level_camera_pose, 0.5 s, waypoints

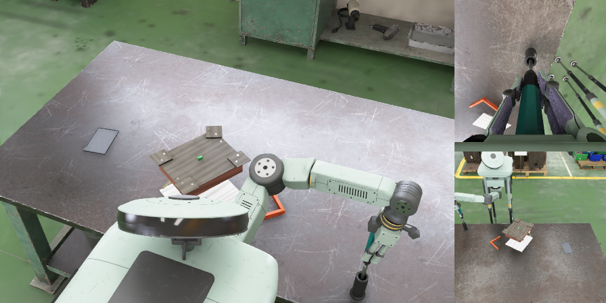R 393 1226 873, -17 98 4, -20 1 -98, 27. Base. Camera 1448, -1 69 73, 100 1 0
R598807468483598504480501402027 B500500500

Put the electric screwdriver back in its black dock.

R598820468483598504480501402000
